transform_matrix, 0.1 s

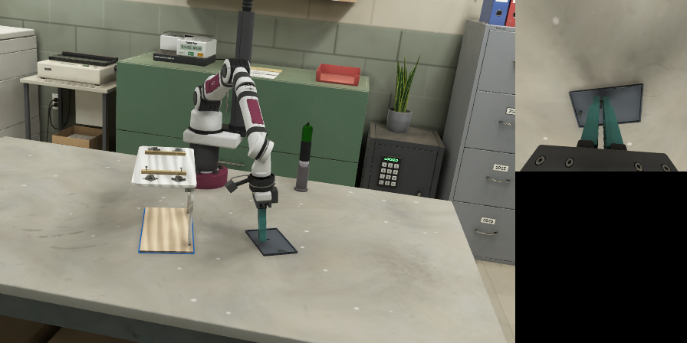R 419 285 28, -6 10 -99, -95 -33 2, 6. Camera 1778 473 669, -94 -15 -32, -19 98 9
matrix: 0.321 -0.945 -0.056 0.419 -0.940 -0.326 0.099 0.285 -0.112 0.021 -0.994 0.028; gripper: 0.006

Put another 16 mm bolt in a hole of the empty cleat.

matrix: 0.334 -0.937 -0.102 0.401 -0.942 -0.336 0.002 0.265 -0.036 0.096 -0.995 0.042; gripper: 0.000
